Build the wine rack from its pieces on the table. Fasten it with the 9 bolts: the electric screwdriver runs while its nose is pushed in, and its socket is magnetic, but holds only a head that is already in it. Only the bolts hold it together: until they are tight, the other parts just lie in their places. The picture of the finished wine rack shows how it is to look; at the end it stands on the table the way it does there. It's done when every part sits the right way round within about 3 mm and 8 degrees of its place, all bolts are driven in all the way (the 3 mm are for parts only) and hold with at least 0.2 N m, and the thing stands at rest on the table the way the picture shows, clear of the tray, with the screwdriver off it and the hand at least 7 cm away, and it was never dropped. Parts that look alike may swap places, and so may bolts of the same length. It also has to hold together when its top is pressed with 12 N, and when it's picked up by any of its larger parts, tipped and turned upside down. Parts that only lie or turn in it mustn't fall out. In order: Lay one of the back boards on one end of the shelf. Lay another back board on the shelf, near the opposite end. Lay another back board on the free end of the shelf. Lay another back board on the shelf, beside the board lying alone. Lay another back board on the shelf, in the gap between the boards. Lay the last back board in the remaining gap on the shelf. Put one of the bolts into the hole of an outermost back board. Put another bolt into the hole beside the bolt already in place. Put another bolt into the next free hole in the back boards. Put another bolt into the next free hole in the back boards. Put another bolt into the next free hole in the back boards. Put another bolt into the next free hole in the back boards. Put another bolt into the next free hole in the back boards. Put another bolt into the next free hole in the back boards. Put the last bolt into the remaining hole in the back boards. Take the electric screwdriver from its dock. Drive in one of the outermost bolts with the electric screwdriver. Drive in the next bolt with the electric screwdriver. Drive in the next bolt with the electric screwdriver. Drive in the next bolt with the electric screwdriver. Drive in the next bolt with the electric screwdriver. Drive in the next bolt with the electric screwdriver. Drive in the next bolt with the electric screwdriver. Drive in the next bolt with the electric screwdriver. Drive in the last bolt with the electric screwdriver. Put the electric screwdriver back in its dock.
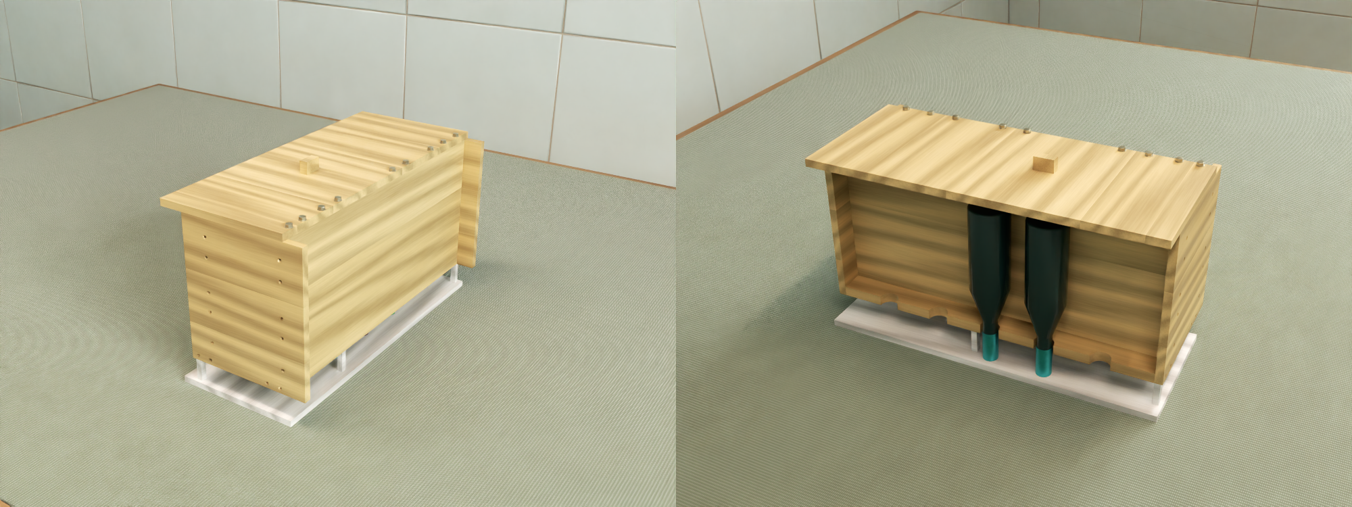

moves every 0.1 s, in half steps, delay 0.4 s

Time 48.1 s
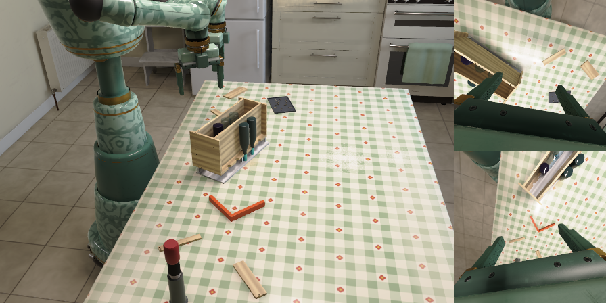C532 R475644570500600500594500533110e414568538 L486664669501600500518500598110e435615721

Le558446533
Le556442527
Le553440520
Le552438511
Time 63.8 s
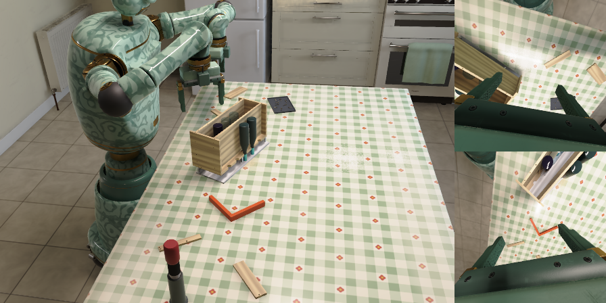C532 R475658570500600500594500533108e422629528 L486678670500600500518500598110e490634741

R489570437500544500500
R488570434500546500486
R487570433498548499500
R487568433498546499488
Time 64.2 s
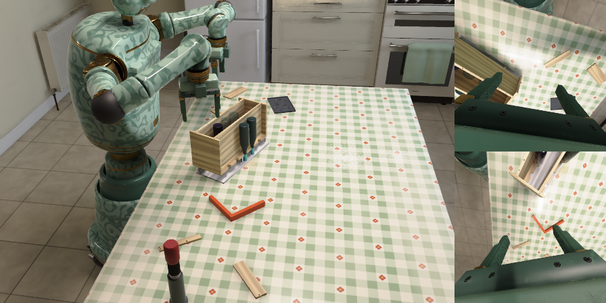C532 R474668561500600500599500511075e415635525 L486678670500600500518500598110e490634741

R487568433500546500500
R488568434500546500500
R487570436498546499500
R486570435498546499500
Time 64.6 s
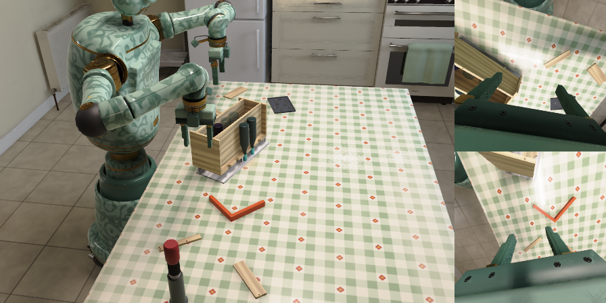C532 R471684546500600500597500476049e404642522 L485678670500600500518500598110e490634741

R487568433498546499500
R488568434500546500500
R488570434500546500500
R488570434498546499500
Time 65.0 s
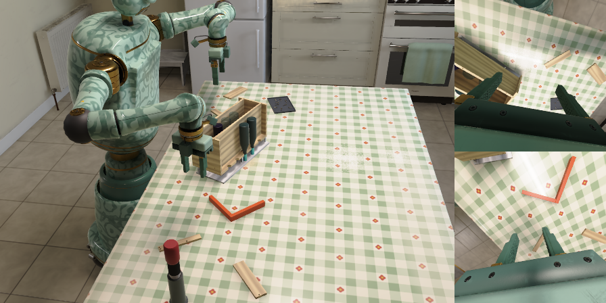C532 R468699532500600500583500444049e396645522 L486678670500600500518500598110e490634741

R489564440498542499500
R492554450498536499500
R494540462498526499500
R496528473498518499500
